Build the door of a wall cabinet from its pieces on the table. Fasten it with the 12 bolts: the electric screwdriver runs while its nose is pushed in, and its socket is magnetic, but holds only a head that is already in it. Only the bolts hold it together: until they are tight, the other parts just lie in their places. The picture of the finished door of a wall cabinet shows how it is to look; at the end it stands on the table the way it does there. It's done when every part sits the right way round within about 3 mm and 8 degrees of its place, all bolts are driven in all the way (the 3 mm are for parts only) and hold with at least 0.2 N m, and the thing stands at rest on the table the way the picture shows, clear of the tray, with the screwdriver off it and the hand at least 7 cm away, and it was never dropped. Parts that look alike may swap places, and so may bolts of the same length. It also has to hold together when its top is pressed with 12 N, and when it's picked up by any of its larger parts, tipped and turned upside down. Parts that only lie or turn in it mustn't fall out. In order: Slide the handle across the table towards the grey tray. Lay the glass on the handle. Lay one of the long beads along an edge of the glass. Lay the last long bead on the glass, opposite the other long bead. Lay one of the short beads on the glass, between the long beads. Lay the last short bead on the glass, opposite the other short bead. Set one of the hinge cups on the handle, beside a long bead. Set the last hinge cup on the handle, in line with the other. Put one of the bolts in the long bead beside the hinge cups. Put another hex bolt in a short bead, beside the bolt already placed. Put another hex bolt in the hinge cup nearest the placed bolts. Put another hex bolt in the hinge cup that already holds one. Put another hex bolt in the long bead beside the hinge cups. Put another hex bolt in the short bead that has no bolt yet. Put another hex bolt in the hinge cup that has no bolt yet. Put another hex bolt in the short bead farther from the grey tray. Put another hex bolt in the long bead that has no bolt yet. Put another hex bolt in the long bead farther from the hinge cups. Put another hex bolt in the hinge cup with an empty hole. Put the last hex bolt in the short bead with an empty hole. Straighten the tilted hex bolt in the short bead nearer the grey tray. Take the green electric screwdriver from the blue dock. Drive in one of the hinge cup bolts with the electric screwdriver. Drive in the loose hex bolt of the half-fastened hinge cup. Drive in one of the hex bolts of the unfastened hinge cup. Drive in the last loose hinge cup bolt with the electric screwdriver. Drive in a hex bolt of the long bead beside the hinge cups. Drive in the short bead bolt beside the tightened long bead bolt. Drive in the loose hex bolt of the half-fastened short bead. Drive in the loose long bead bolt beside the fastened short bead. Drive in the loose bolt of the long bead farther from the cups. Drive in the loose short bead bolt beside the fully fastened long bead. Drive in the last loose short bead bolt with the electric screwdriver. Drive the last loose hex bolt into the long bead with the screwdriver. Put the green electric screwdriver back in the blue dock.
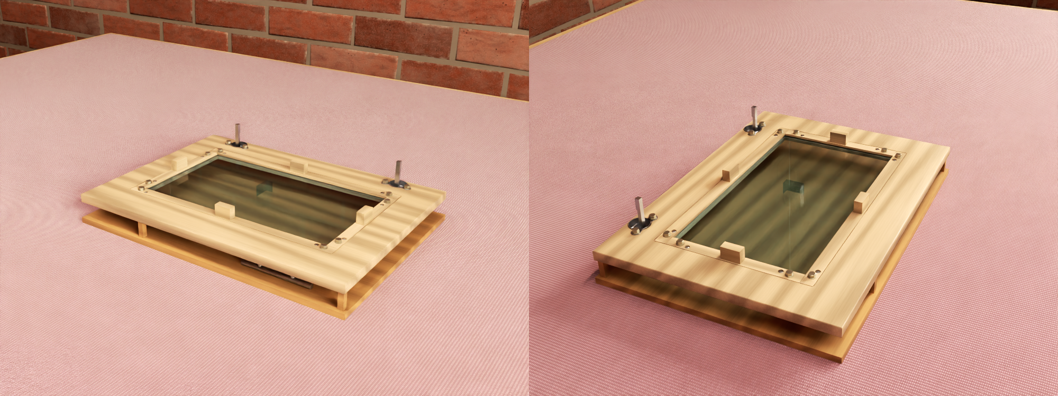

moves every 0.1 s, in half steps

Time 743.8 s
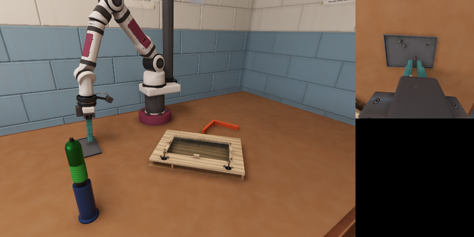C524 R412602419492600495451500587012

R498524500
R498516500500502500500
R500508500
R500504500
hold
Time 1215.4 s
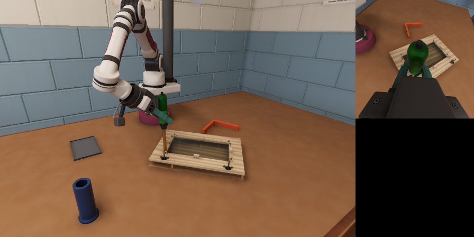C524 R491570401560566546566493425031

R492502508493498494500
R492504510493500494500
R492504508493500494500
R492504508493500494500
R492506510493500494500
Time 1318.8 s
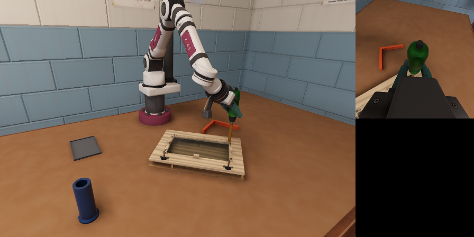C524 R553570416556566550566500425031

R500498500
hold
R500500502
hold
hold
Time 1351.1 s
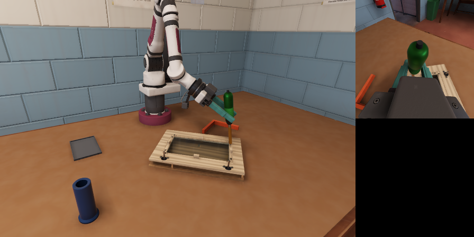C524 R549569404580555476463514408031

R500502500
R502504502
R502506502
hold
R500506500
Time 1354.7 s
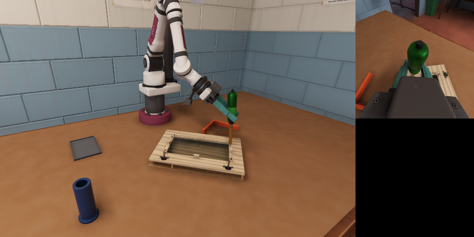C524 R552569406575561474462507408031

R509502504494500507500
R509502504494500507500
R509502504496500509500
R509502504496500509500
hold
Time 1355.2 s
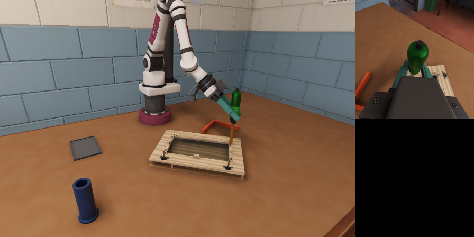C524 R554569407569566471461500408031

R502500500
hold
hold
hold
hold
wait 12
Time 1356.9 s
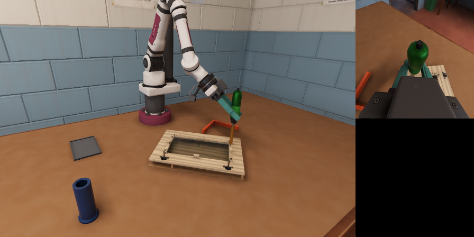C524 R554569407569566471462500408031

hold
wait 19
R500502500
R500504500
hold
R500506500
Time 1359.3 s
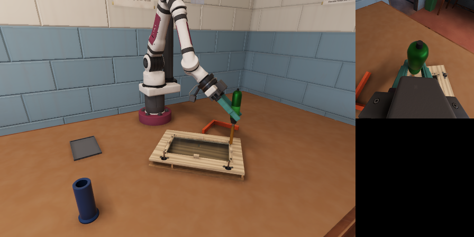C524 R554569407569566471461500408031

hold
hold
R500504500
hold
R500506500
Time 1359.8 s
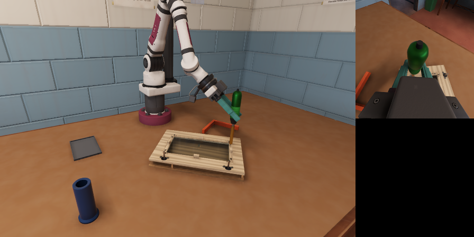C524 R554570407569566471461500408031

hold
R500504500
hold
hold
hold
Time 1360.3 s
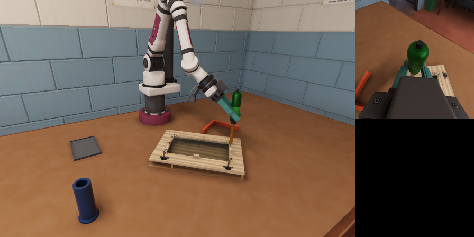C524 R554570407569566471462500408031

hold
hold
hold
hold
hold
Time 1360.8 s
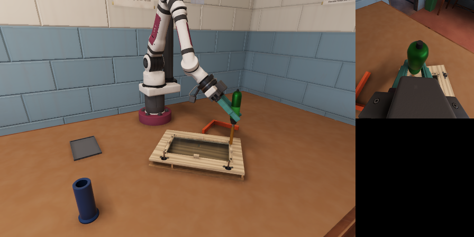C524 R554570407569566471462500408031

hold
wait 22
R500504500
R500506500
R500508500
R498506500
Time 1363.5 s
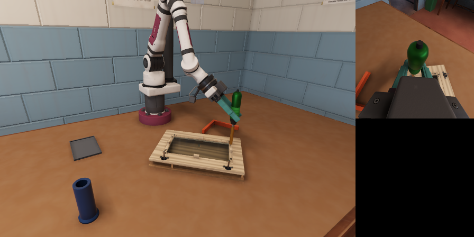C524 R554570407569566471462500408031

R498506500500500502500
R500506500
hold
hold
hold
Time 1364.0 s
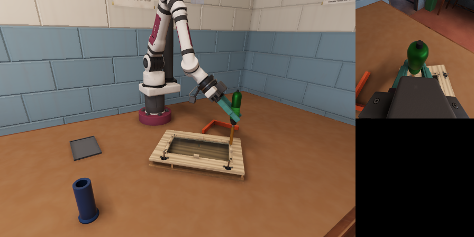C524 R554570407569566471462500408031

hold
hold
R498506500
hold
hold
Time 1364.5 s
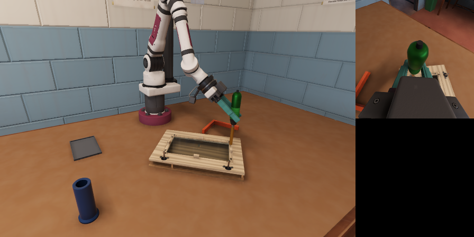C524 R554571407569566471462500408031

hold
hold
hold
hold
hold
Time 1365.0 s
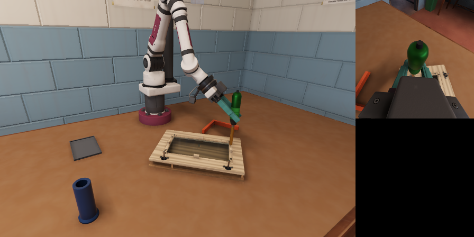C524 R554571407569566471462500408031

hold
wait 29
R500504498502500500500
R499502496
R497502493504500499500
R498502491507500497500
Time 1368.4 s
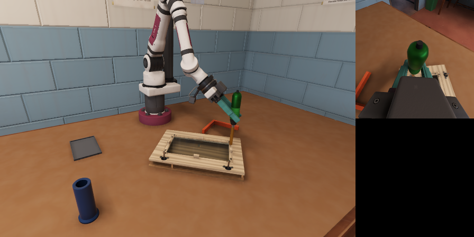C524 R554570406570566473462502408031

R498504489507500497500
R497504487507502497500
R497504487507502497500
R497504487507500495500
R495504487507500495500
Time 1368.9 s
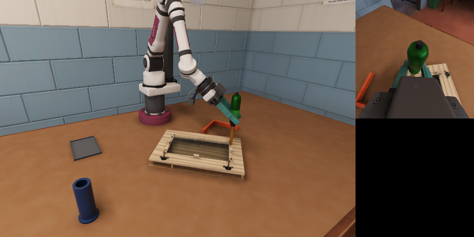C524 R553571404572566478462511408031

R495504487507502495500
R497504487507502497500
R497504487507500497500
R497504487507500497500
R497504487507500497500
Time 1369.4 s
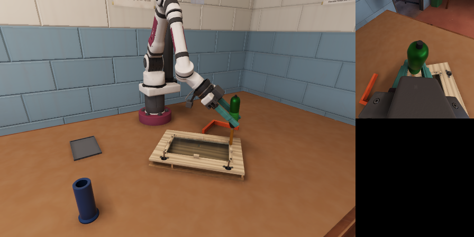C524 R552571401575564486463523410031

R497504487507502497500
R497506487507502495500
R497506487507502495500
R498506489507500497500
R498506489507500497500
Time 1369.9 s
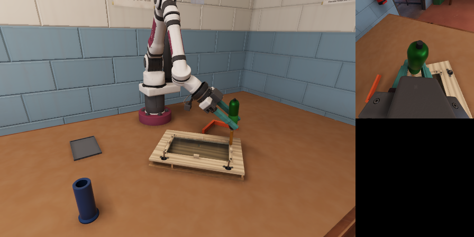C524 R551572398578563492464534413031

R498506491505500497500
R499506496502502498500
R498504498500502500500
R500504498500500500500
hold
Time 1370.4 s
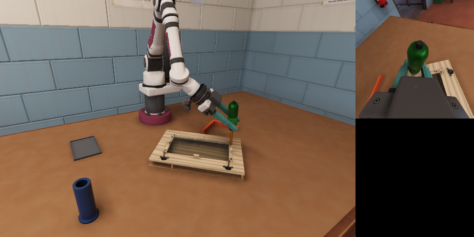C524 R550572397579561495465538415031

hold
R502502500
R500500500
R500498498
hold
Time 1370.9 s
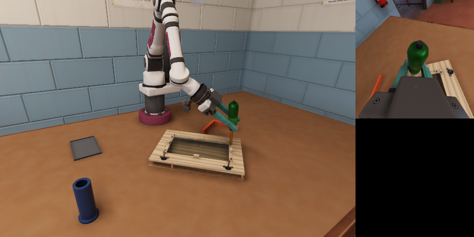C524 R550572397579561495465538415031

R500498498
R500496498
R501494496
R500492498
hold
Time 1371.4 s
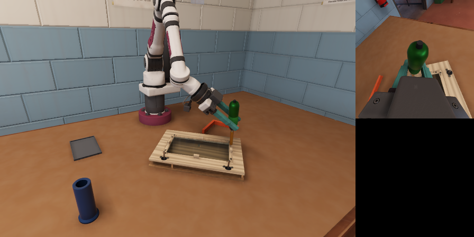C524 R550571396579561494465538414031

R498496500
hold
hold
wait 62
R500496498
R497486493496500499500
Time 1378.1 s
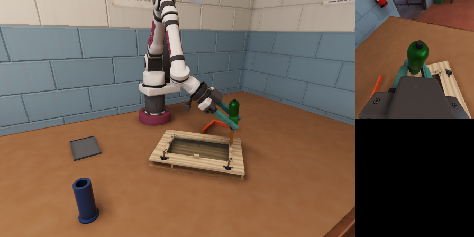C524 R550570396579561494465537414031

R493476484490502498500
R488474471482502500500
R485476458471502502500
R482478449467502503500
R481482449469502503500
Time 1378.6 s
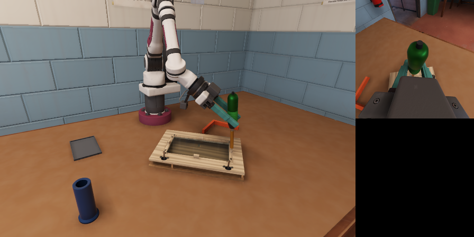C524 R546564386578559480463517409031

R484490460475502503500
R491498474483502502500
R497506487491502502500
R499510496
R500508500
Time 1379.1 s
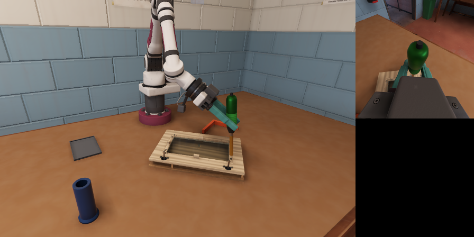C524 R545565381577558473462507408031

R500502500
hold
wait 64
R500500500
R500504502
R500508502
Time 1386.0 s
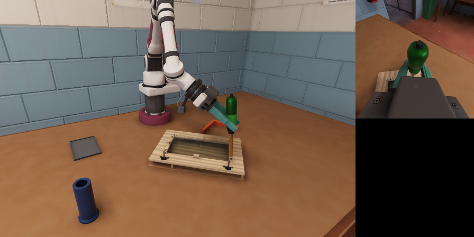C524 R545566381577558473462507408031

R498510502
R500510502
R500508500
R500506500
R500504500
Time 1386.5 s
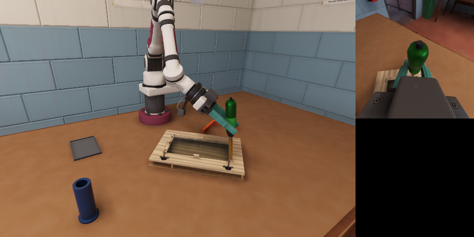C524 R545568381577558473462507408031

hold
R500502500
R500504500
R500506500
R502506500
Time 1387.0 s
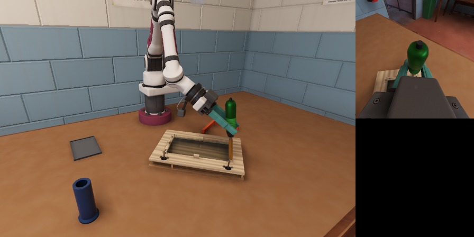C524 R545569381577558473462507408031

R502506500
R502506502
hold
R502506500
hold
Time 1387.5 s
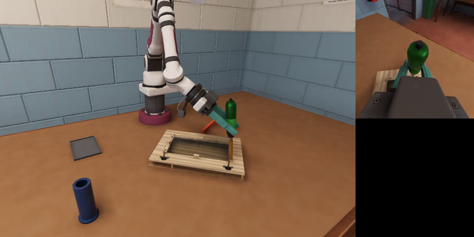C524 R545569382577558473462507408031

hold
hold
R500500500
hold
R504500501499500504500
R508502502498500508500
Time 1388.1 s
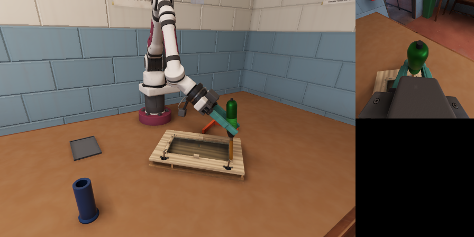C524 R546569382576560472462506408031

R510502502498500510500
R507500504498500510500
R509502504498500510500
R508502502498500510500
R508500502498500510500
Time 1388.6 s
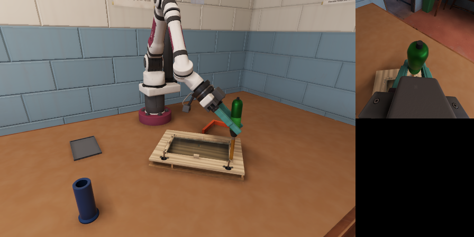C524 R548569382570565471462501408031

R504502501
hold
R500502500
R502502500
hold
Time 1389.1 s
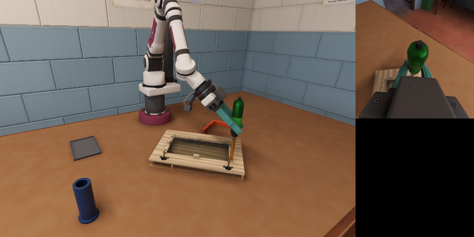C524 R549569382569566471461500408031

hold
hold
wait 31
R498504500
hold
R498506502
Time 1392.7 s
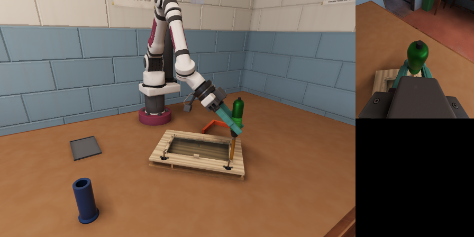C524 R548569382569566471461500408031

R500506502
hold
R500506500
hold
hold
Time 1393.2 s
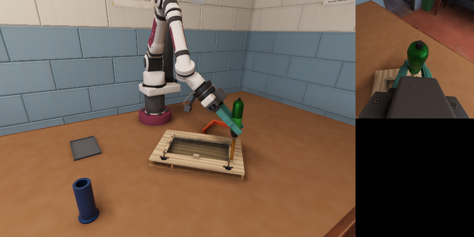C524 R549570382569566471462500408031

hold
hold
hold
hold
hold
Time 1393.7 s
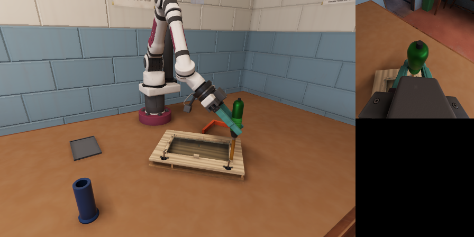C524 R549570382569566471462500408031

hold
hold
hold
hold
hold
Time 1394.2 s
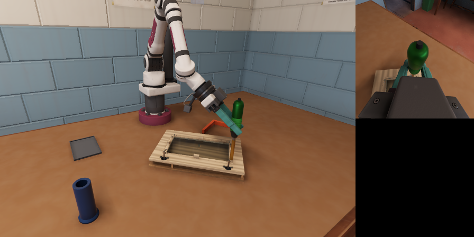C524 R549570382569566471462500408031

hold
hold
hold
hold
hold
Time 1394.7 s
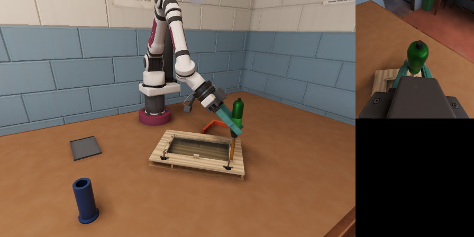C524 R549570382569566471462500408031

hold
hold
hold
hold
hold
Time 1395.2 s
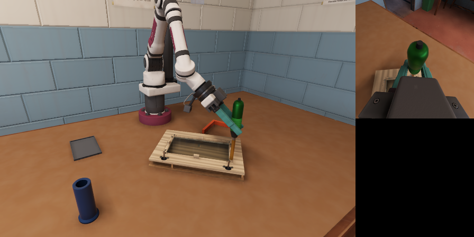C524 R549570382569566471462500408031

hold
hold
hold
hold
hold
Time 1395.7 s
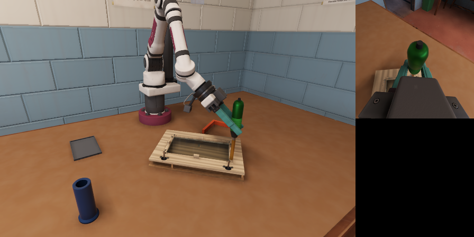C524 R549570382569566471462500408031

hold
hold
hold
hold
hold
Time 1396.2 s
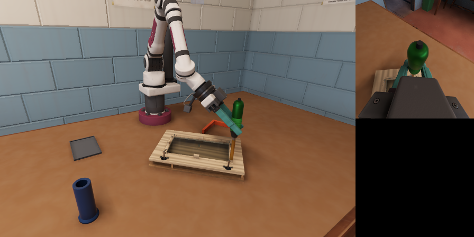C524 R549570382569566471462500408031

hold
hold
R498506500
hold
R498506500
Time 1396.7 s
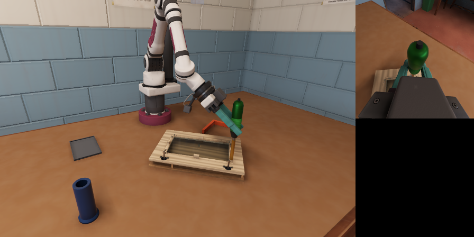C524 R548570382570566471462500408031

hold
R500506500
hold
R498506500
R498506500
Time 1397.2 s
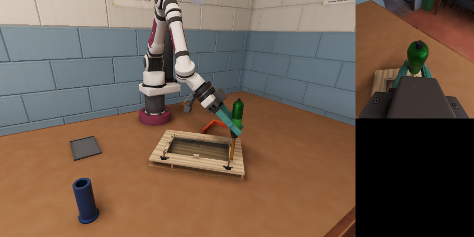C524 R548570382570566471462500408031

hold
R500506502
hold
hold
hold
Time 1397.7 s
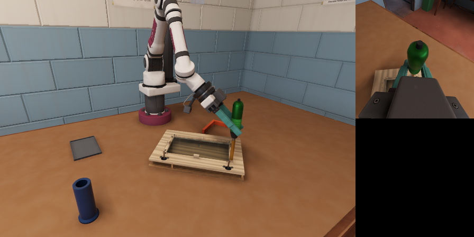C524 R548570382569566471462500408031

hold
R500508502
hold
hold
hold
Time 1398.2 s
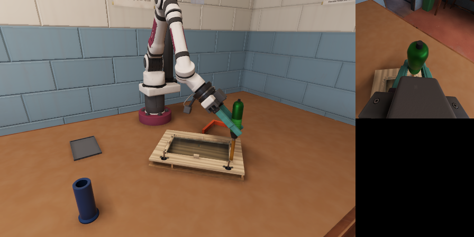C524 R549571383569566471462499407031

hold
R500504500502500502500
hold
R498506502
hold
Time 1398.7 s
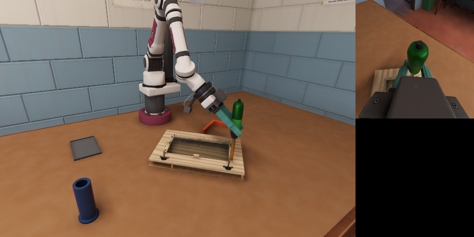C524 R549571382569566471462499408031

hold
hold
hold
hold
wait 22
R500504500
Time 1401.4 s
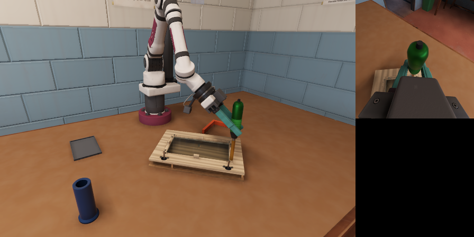C524 R548571382569566471462500408031

R500504498
R501502496502500500500
R499502494504500499500
R498502491507500497500
R496504489507502497500
